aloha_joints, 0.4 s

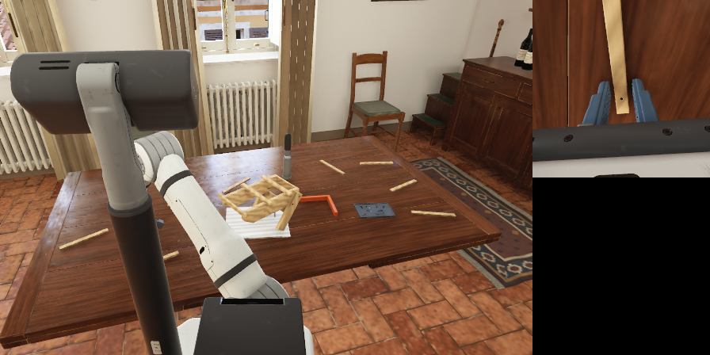R joints -47 47 97 0 37 105, 446 416 16, -1 0 -100, -85 -52 0, 26. Torso joints 455. Base. Camera -437 -22 874, 86 1 -50, 1 -100 0
[-0.821, 0.812, 1.687, 0.007, 0.645, 1.834, 0.23, 0.455, 0.000, 0.000, 0.000]

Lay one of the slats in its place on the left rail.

[-0.821, 0.808, 1.687, 0.007, 0.649, 1.834, 0.10, 0.455, 0.000, 0.000, 0.000]
